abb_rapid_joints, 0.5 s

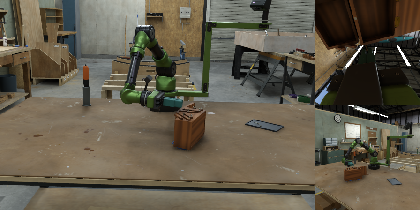R joints 25 47 5 99 44 108 -1, 459 48 148, 23 97 -6, -97 23 1, 6. Camera 1688 -30 473, -97 -1 -26, -1 100 3
MoveAbsJ [25.4,47.4,4.7,99.5,44.2,107.9,-1.0], vmax, fine, tool0;
g_MoveTo 6.1;

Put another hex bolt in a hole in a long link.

MoveAbsJ [25.4,47.7,4.7,99.5,44.3,107.7,-1.3], vmax, fine, tool0;
g_MoveTo 0.0;
